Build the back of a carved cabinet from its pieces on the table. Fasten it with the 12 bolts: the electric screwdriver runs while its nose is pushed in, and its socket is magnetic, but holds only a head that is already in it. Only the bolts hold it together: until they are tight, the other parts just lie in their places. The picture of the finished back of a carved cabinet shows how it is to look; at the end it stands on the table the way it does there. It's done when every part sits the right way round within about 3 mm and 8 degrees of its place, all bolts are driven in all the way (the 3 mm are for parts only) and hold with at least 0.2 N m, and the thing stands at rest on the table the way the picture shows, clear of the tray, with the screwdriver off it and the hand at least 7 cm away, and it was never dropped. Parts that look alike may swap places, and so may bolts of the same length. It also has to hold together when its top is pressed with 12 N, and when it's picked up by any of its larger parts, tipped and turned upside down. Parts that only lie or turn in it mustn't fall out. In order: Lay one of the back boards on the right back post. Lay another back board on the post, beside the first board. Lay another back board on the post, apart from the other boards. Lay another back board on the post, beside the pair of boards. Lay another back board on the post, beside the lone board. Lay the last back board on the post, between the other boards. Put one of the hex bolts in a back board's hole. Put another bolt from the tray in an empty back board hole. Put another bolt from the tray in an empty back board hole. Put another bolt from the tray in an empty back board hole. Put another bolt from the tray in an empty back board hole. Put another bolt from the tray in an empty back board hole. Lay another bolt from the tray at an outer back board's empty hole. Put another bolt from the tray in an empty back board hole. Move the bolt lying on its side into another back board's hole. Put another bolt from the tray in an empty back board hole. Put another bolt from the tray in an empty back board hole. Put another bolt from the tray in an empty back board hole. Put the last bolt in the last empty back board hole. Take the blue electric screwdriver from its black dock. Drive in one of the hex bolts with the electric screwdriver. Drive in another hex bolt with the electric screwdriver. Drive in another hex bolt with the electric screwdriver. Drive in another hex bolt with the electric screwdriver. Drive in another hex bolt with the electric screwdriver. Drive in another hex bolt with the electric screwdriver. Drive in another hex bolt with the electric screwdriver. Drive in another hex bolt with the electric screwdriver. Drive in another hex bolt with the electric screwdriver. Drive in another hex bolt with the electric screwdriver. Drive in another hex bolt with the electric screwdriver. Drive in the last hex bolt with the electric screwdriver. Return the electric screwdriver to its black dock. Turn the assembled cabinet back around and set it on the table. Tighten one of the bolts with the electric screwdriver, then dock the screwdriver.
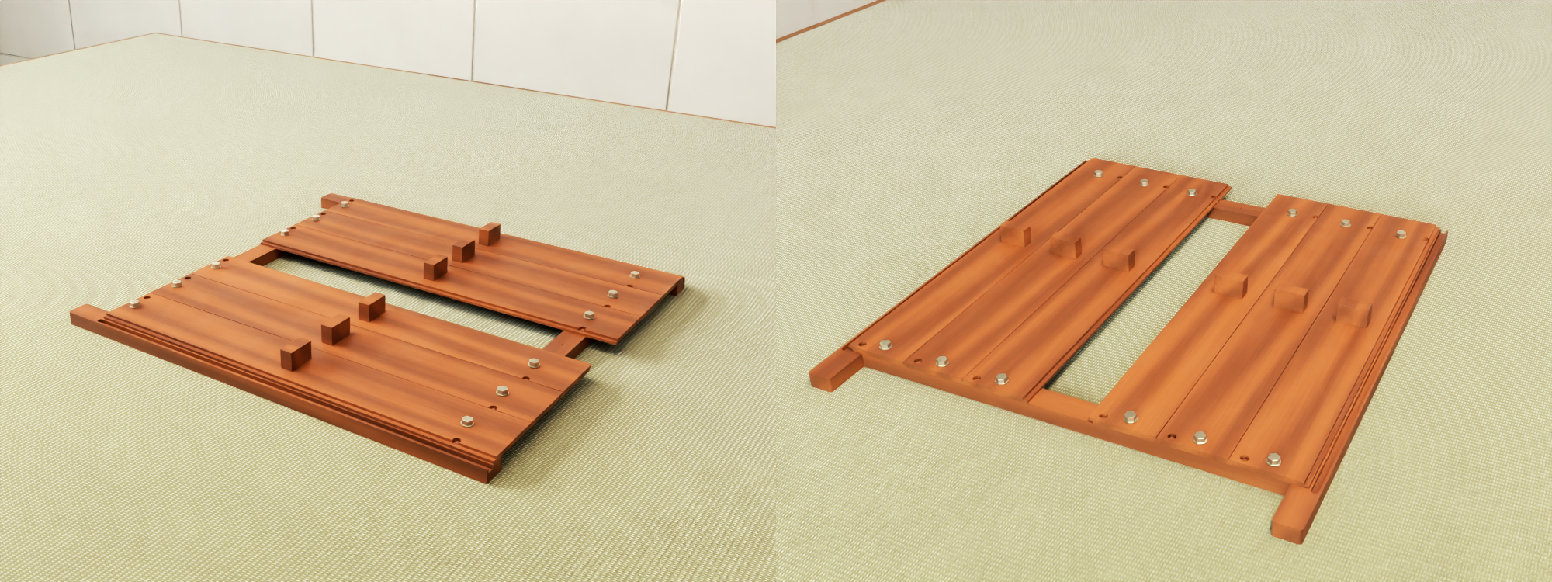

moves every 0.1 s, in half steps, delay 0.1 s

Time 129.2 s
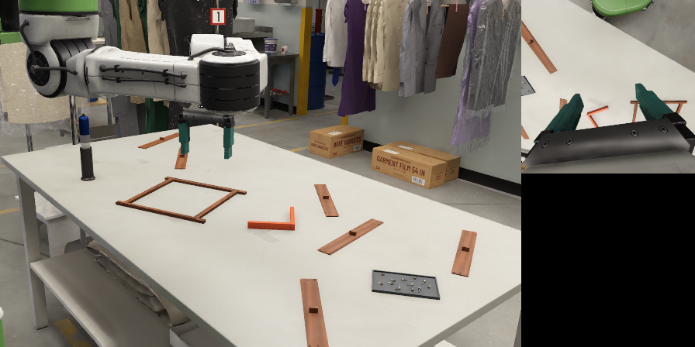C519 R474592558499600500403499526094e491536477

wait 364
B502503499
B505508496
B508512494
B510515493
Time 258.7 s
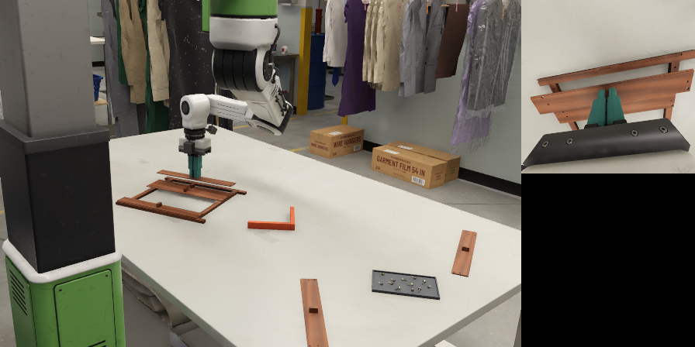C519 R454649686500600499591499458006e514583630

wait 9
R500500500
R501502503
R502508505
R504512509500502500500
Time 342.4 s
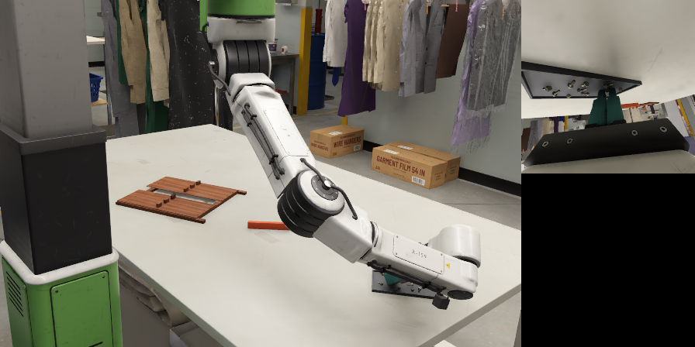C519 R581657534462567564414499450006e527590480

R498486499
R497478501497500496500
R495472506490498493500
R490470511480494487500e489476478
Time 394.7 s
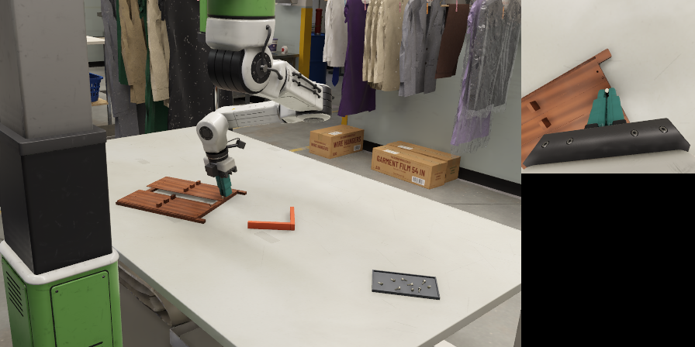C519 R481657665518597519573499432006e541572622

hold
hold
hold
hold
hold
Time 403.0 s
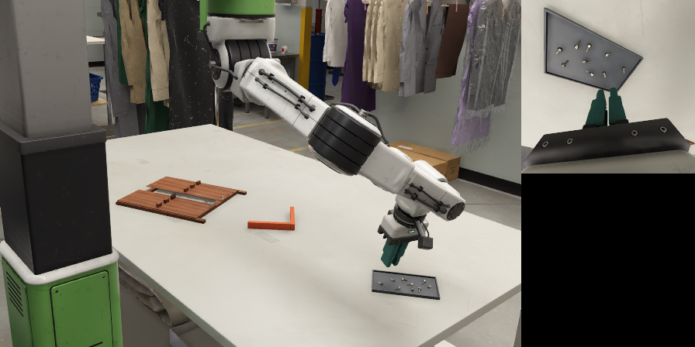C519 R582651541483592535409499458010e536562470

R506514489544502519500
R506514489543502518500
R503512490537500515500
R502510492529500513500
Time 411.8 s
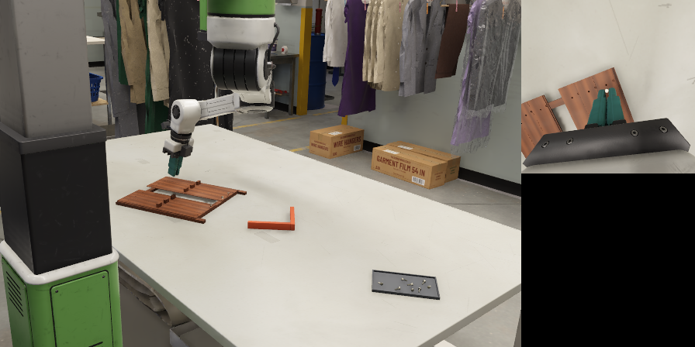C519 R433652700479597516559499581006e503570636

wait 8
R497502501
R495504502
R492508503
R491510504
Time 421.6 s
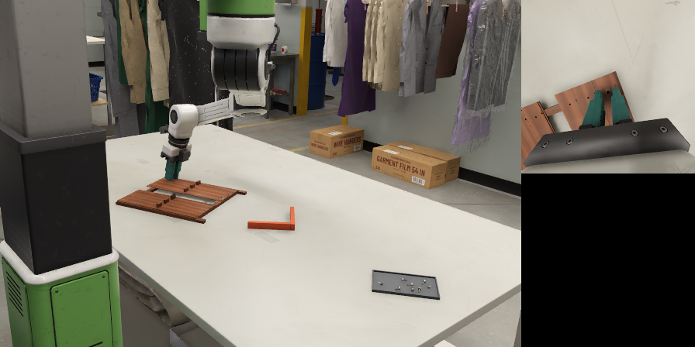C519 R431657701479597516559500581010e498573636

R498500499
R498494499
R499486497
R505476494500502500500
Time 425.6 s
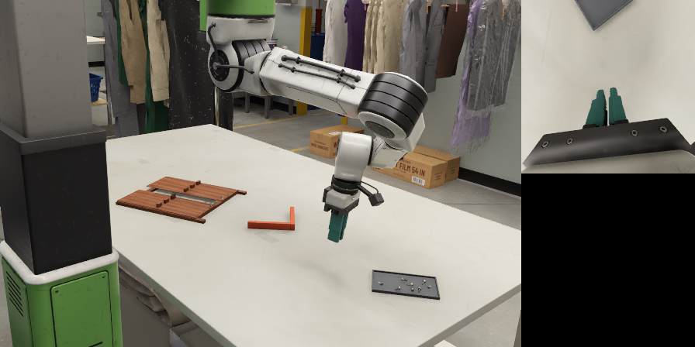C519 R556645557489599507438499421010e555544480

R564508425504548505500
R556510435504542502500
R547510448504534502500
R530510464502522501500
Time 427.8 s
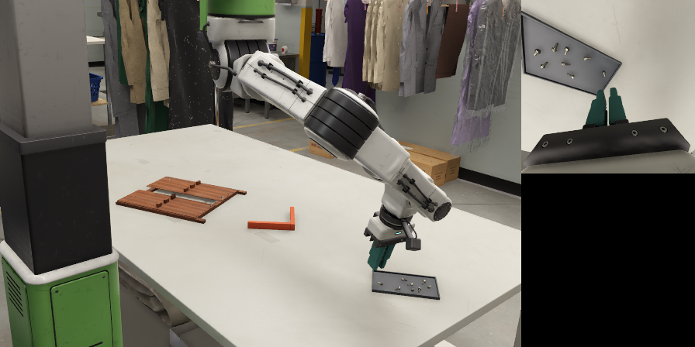C519 R573650537483594529411499454010e537550468

R507516490543500522500
R507514490544500520500
R505512491538500518500
R504510493528500515500
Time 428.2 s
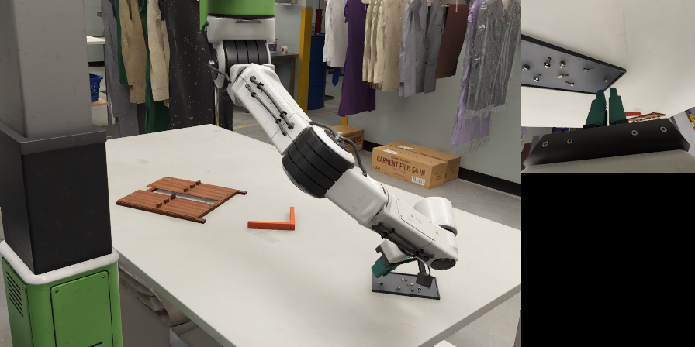C519 R575653535470576557412499453010e528567468

R503510495520500510500
R502508496511500506500
R501508498
R500508500
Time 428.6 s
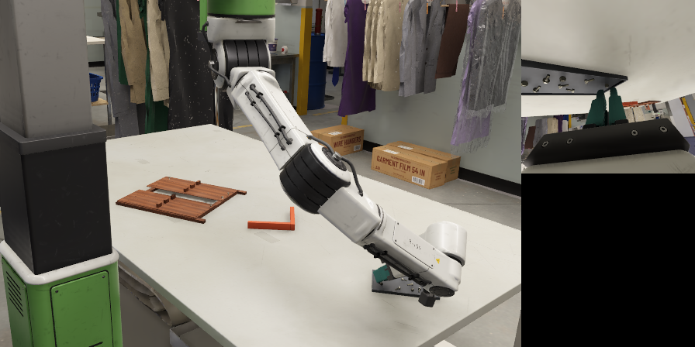C519 R575655534465566566412500453010e528575471

hold
R500504500
R500506500
hold
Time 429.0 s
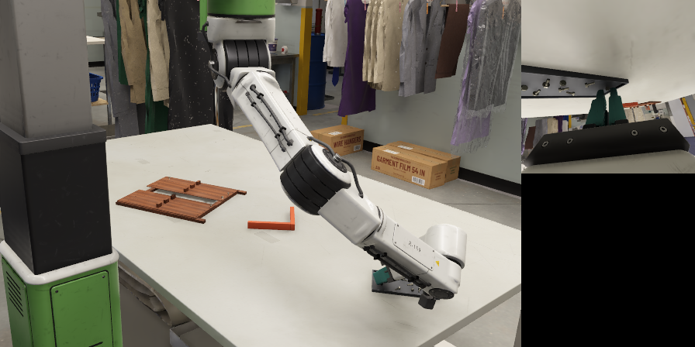C519 R575657534465567566412499453010e528576472

R500502500
R500502500
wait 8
R500500500500500500490
hold
hold
hold
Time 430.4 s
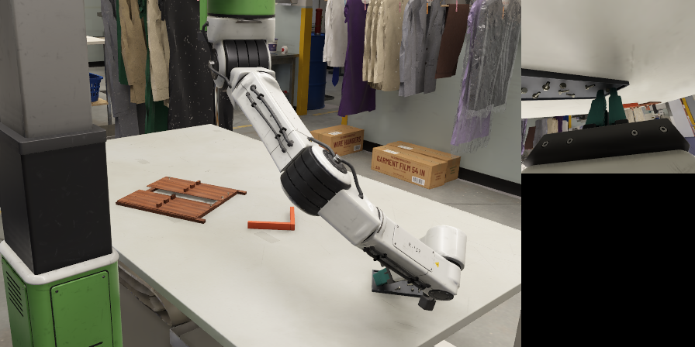C519 R575657534465567566412500453010e528576472

hold
hold
hold
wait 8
R500494500
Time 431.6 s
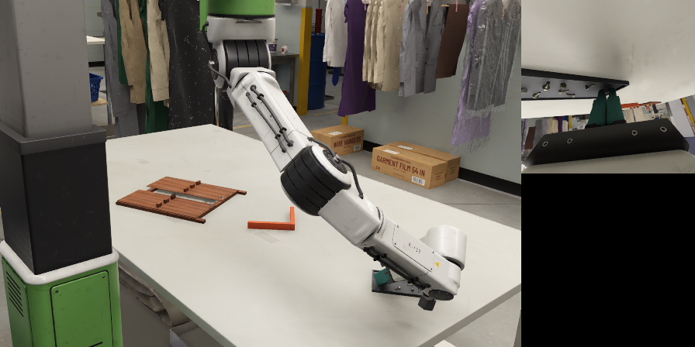C519 R575657534465567566412500453006e528576472

R498488499
R497478501496500498500
R495470504491496495500
R489468512481490488500e500458482
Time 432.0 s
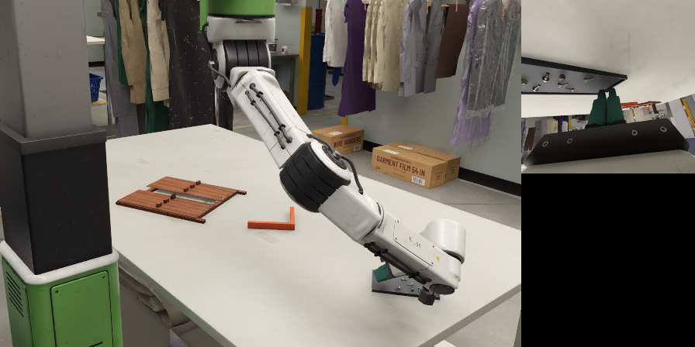C519 R575653534465569563412499452006e528572470

R478470520472484481500
R467474533465474475500
R458480546463464472500
R448484556467458472500
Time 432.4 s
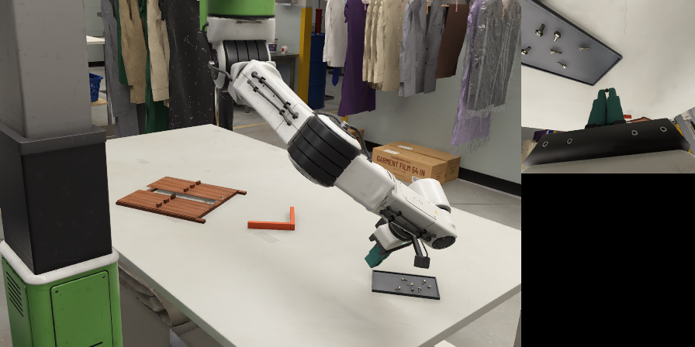C519 R568648541470588538423501437006e534557468

R442486564474454473500
R435488568479448476500e587460550
R432488571484446478500
R430488574489444478500
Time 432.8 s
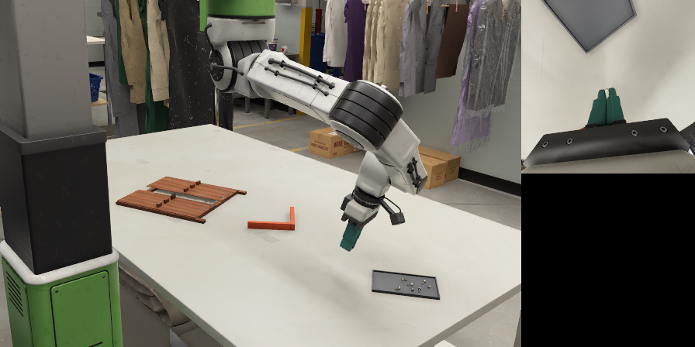C519 R556646553478596515447501415006e547548474

R429490576490442479500
R433494578494444481500
R435496577496444482500
R433498578499444484500
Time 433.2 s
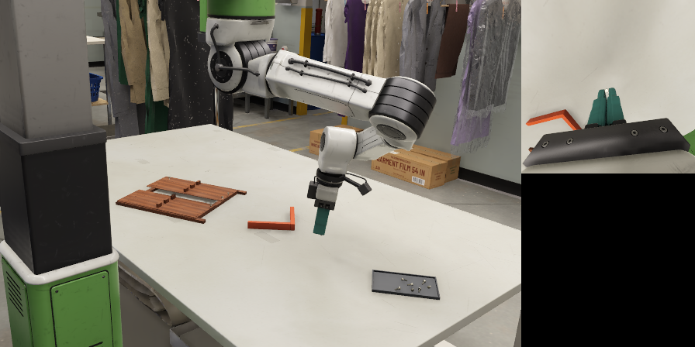C519 R542644570490599502487501401006e567549494

R428498578500442487500
R429498576500440487500
R431498577503440486500
R430498579506442489500
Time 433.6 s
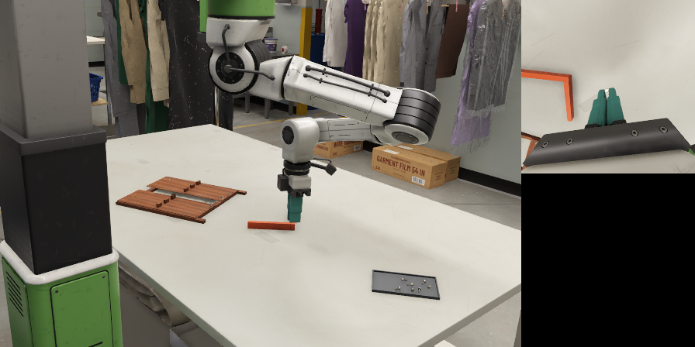C519 R527643586500600500531500405006e581559525

R428498578505442491500
R427498579506440492500
R426498581508440493500
R426500581507442495500
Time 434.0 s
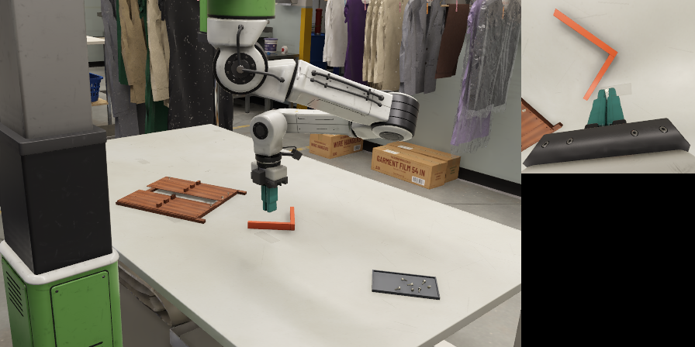C519 R512643603506600506569500428006e581567560

R427500579507442495500
R427500579506440497500
R425498580508438497500
R424502582507438499500
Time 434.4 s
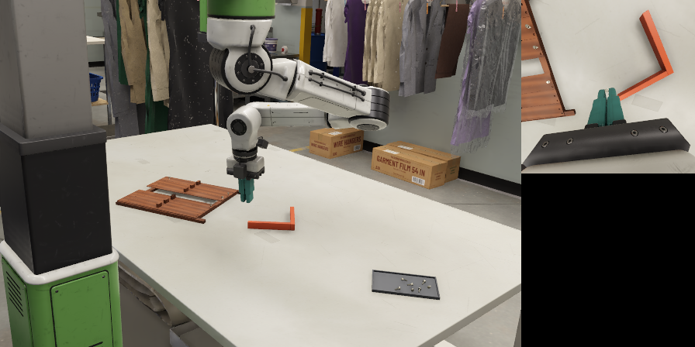C519 R496643621506599513594499465006e572569589

R424504582507438499500
R425502580506440501500e442476581
R425500578506440501500
R427502579505440503500
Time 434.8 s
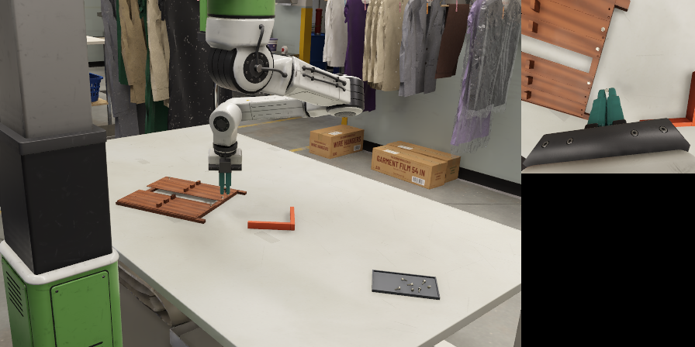C519 R479644639499598519599499511006e560565609

R426504581505440503500
R428502582505438503500
R428502582505438503500
R428504582504440505500
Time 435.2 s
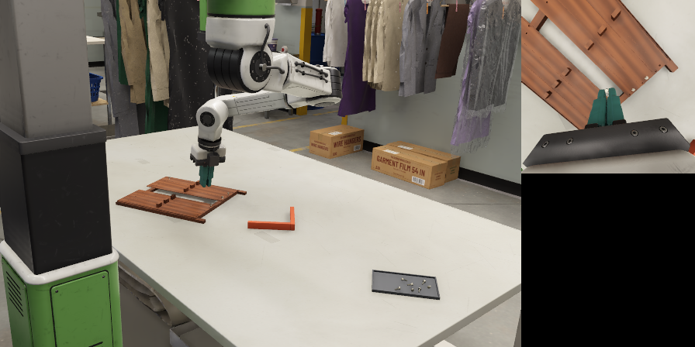C519 R463645656489598519584499554006e547561622

R429506580503442504500
R431508581503442504500
R429510580503440504500
R432512579501440503500
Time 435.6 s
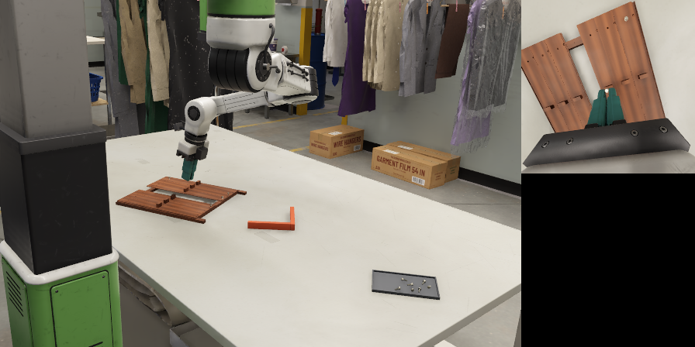C519 R447646674479597513552500585006e531562631

R435516577501444503500
R444520568501452503500
R457520557502462501500
R473514540504474502500
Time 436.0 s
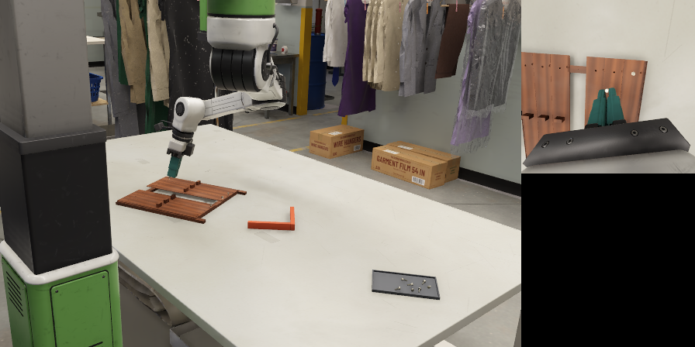C519 R432651690474597502512501599006e506569637

R485510524502484501500
R498506512
R500502504
hold
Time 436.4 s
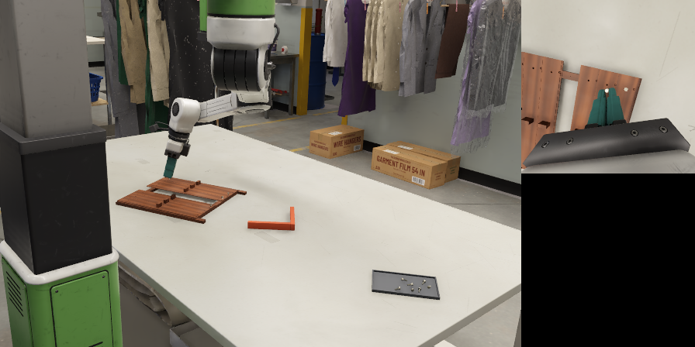C519 R429652693474596501504500600006e500570637

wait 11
R498502499
R496504500
R491508500
R489508499
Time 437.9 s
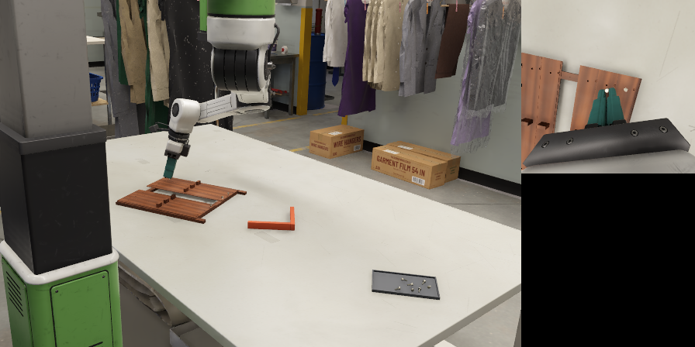C519 R429653693474596501505500600006e500570637

R492510498
R494508499
R496506498
R498504499
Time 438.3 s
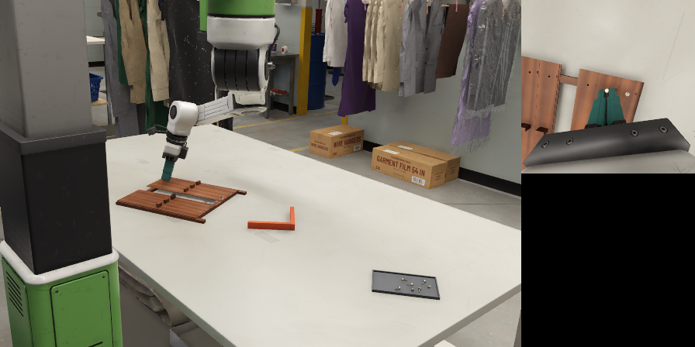C519 R427655693474596501505500600006e497572636

hold
hold
R500500500
R502502501
R500502500
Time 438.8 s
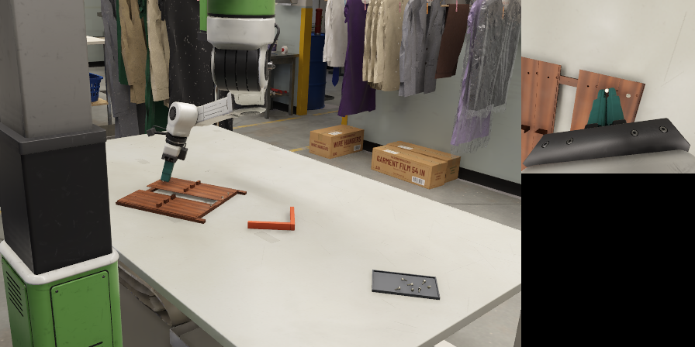C519 R427656693474596501505500600006e497572636

hold
R500500500
hold
R500502500
R500502500
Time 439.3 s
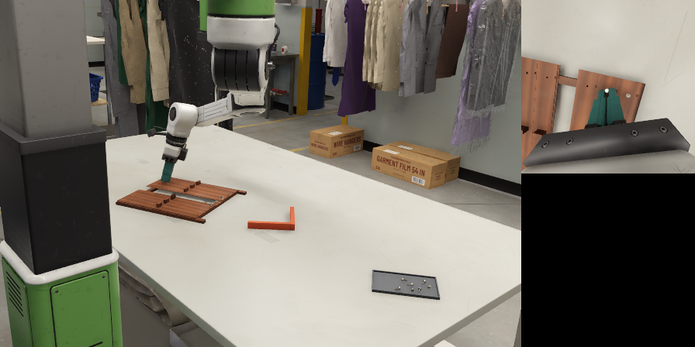C519 R427656693474596501505500600006e497572636

R501502498
R501504498
R500504500
R500502500
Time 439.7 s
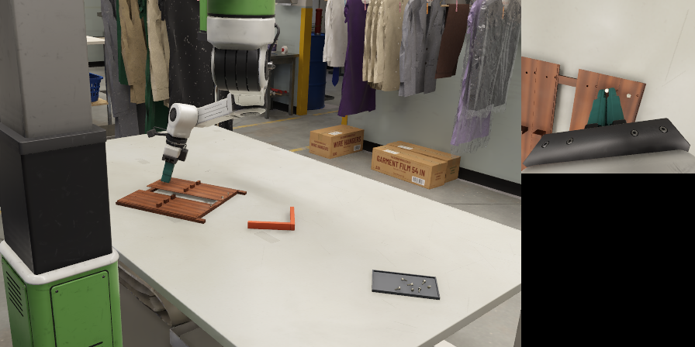C519 R427657693474596501505500600006e497573636

hold
hold
hold
hold
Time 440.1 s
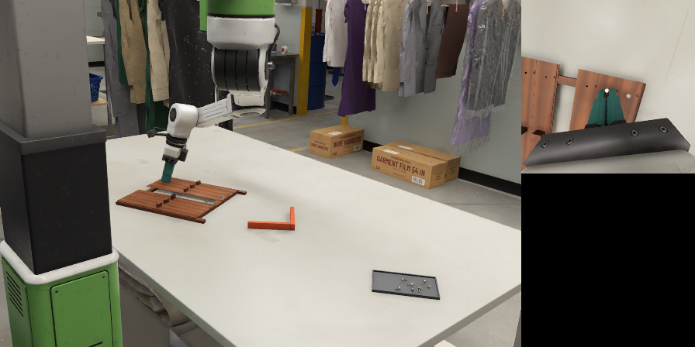C519 R427657693474596501505500600006e497573636

hold
hold
hold
hold
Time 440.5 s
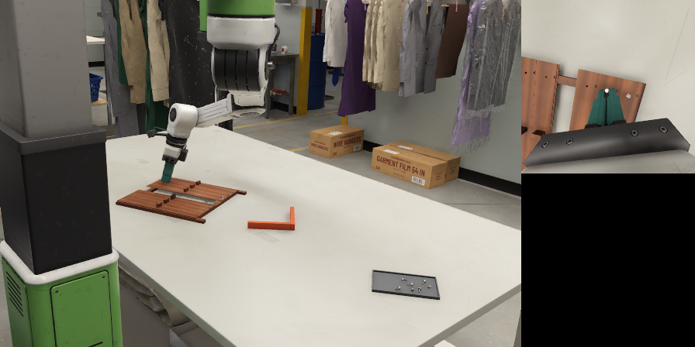C519 R427657693474596501505500600006e497573636

hold
hold
hold
hold
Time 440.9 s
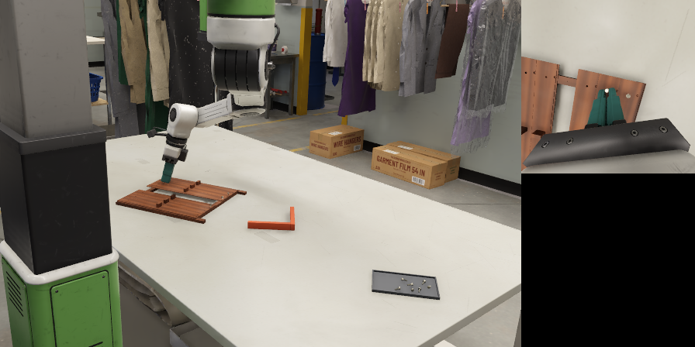C519 R427657693474596501505500600006e497573636

hold
hold
hold
hold
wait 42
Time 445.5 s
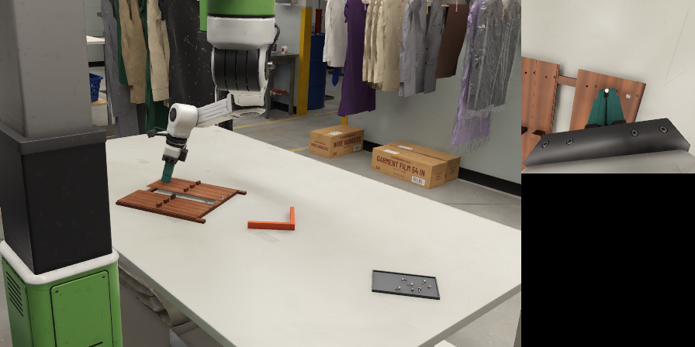C519 R427657693474596501505500600006e497573636

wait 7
R500502500500500500514
R500502500500500500504
hold
hold
hold
hold
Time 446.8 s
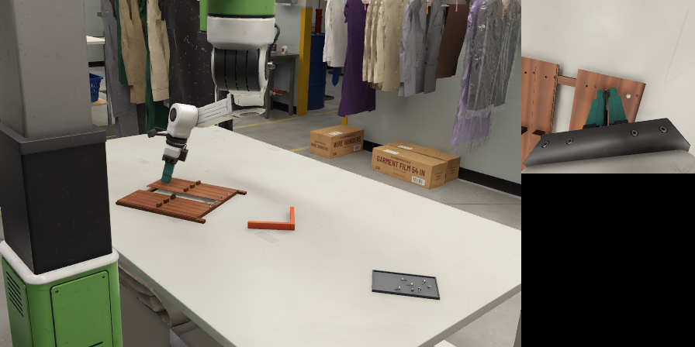C519 R427657693474596501505500600009e497573636

hold
hold
hold
R501496498
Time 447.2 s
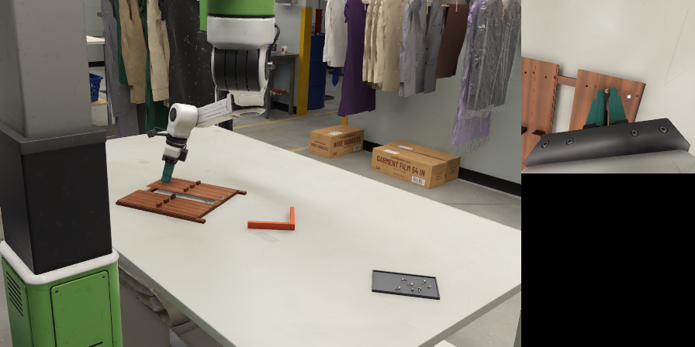C519 R427657693474596501505500600009e497573636

R501490498
R505478496500502500500
R510470489500506500500
R525466474499514497500
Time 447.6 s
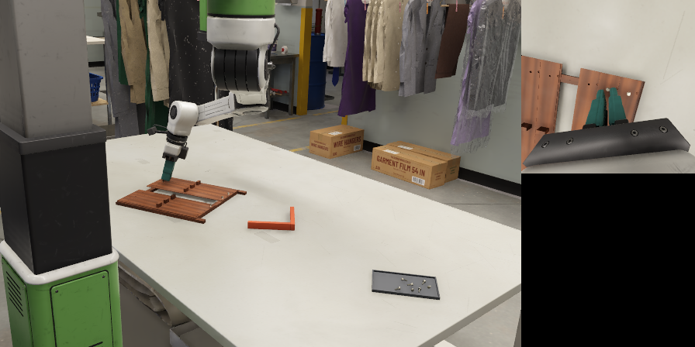C519 R428653693474596502506500600010e499571636

R540470458500522496500
R556476444498532495500
R567484431497538496500
R574492423496542495500
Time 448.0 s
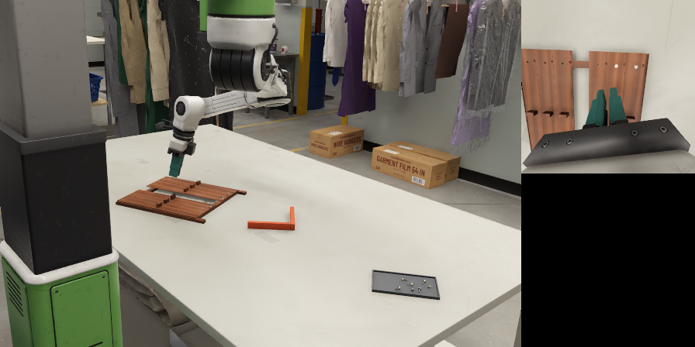C519 R440647681478597507529499596010e519564635

R575496420497544494500
R577494421497544494500
R579494422496542495500e578486466
R579496422494542495500
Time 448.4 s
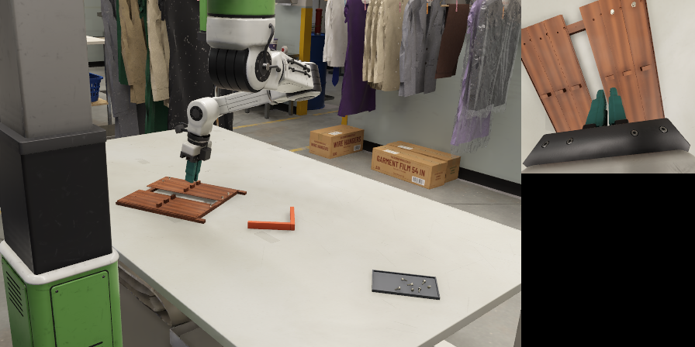C519 R454646666484598511554500584010e533560631

R577498421494544495500
R577496425494544495500
R577496425494544495500
R575496422494544495500
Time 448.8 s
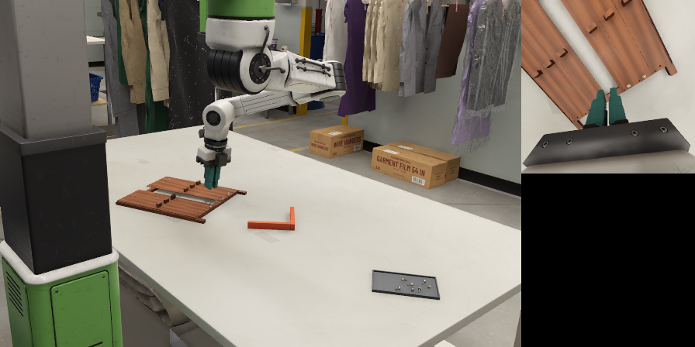C519 R471646649491599511578500562010e549557622

R574498419493544496500
R575500420493542496500
R576500422495542497500
R576500422494544499500
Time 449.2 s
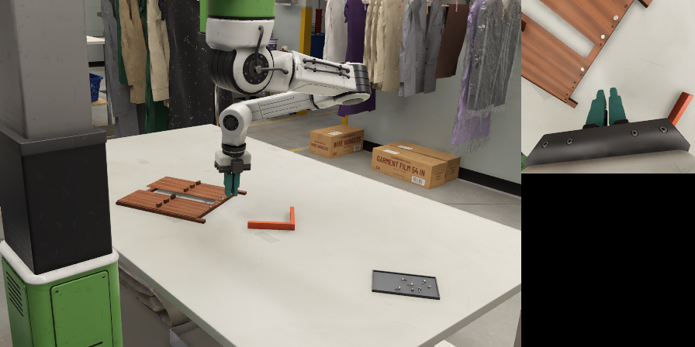C519 R488645632497600509594500534010e563557609

R578500423492544498500
R577500425492542498500
R575498424494542499500
R575496424494542499500
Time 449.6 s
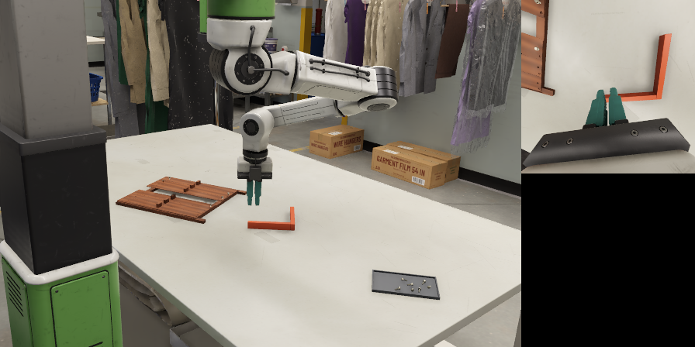C519 R504645616499600505600500502010e576556589

R575496424493542501500
R574498426493542501500
R574498426493542501500
R574498423495542502500e512460373
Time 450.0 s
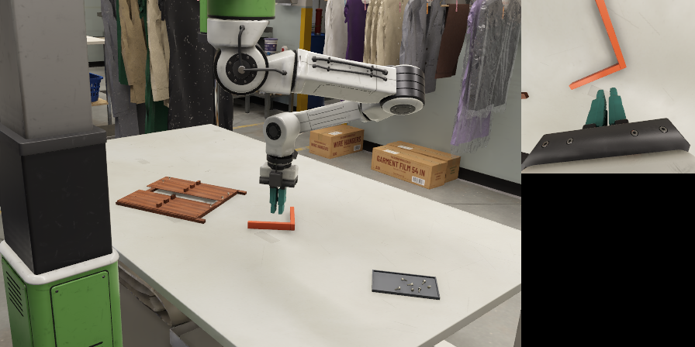C519 R523644597500600500594500466010e586551556

R574500423495542502500
R571502424494542503500
R571502424494542503500
R574502423494542503500
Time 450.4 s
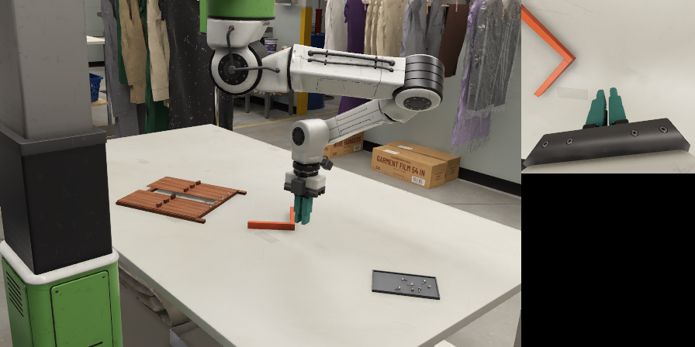C519 R538645581497600497579500438010e584541529

R575502424495542504500
R577502425496542503500
R575504424496542503500e448484392
R575502424497542505500
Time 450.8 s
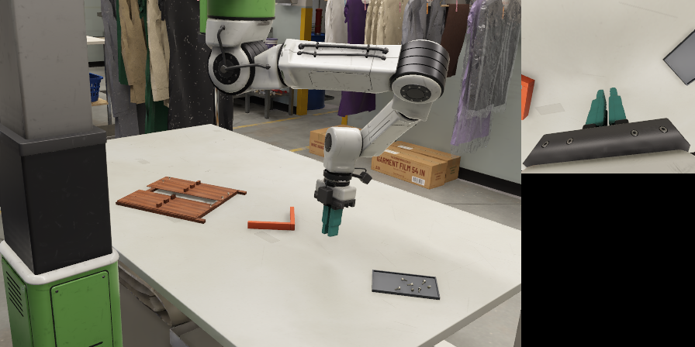C519 R555645564493600495555500417010e575534505

R574500423497542505500e440506403
R574500428497540505500e440516415
R570506430497540505500
R571508429497540505500
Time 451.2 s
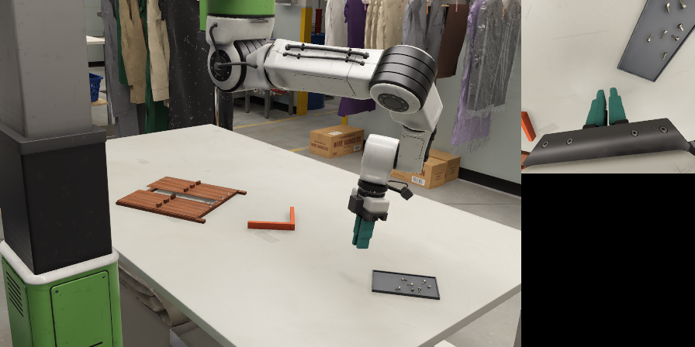C519 R570646548487599496527500404010e563536488

R571508429498540504500
R562508437500536504500
R551508450500530504500
R537508463499520502500
